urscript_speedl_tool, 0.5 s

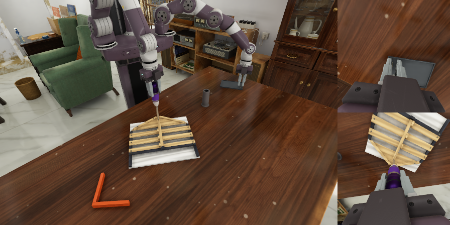R -91 451 721, 4 100 -3, -74 1 -67, 35. L 446 622 1043, -6 98 -17, -93 0 37, 14. Base. Camera 1423, -3 63 78, 100 5 0

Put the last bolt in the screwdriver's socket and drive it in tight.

speedl(in_tool([0.000, 0.001, 0.005, 0.00, 0.00, 0.00]), a=5) # right
rq_move(255) # right
speedl(in_tool([0.000, 0.000, 0.000, 0.00, 0.00, 0.00]), a=5) # left
rq_move(218) # left
set_base([0.000, 0.000, 0.000])
